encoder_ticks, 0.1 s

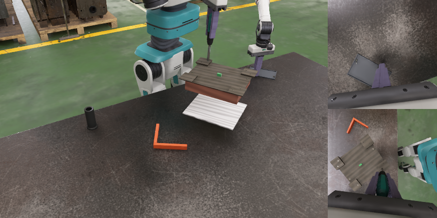R joints 102 35 -82 115 -73 100 -159, 363 -118 325, -2 -2 -100, -87 49 1, 27. L joints 69 44 -97 94 -107 70 22, 451 230 21, 0 0 -100, -52 -85 0, 0. Torso joints 409. Base. Camera 1045 -1125 802, -56 58 -59, 72 69 0
3212,2445,1110,3359,1212,3187,244,27,2839,2549,942,3115,829,2846,2299,0,409,0,0,2048

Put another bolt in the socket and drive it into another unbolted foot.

3206,2447,1110,3364,1206,3185,223,0,2836,2551,942,3115,828,2844,2299,0,408,0,0,2048
